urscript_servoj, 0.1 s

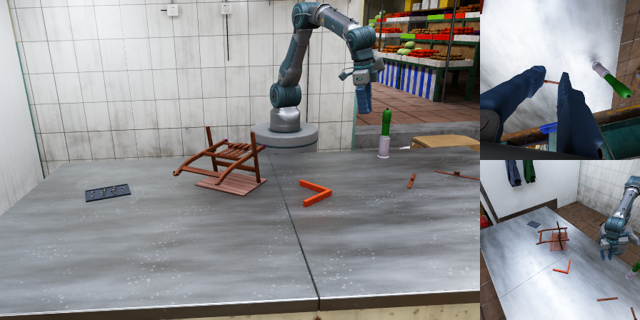R joints -17 23 86 11 70 -42, 561 214 247, -4 17 -98, -83 55 13, 26. Torso joints 55. Base. Camera 1919 -296 534, -95 3 -32, 4 100 -3
servoj([-0.3048, 0.4041, 1.4987, 0.1872, 1.2285, -0.7388])
rq_move(181)
set_torso([0.055])
set_base([0.000, 0.000, 0.0000])

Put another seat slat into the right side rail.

servoj([-0.3036, 0.4037, 1.4994, 0.1889, 1.2282, -0.7405])
set_base([0.000, 0.008, 0.0002])
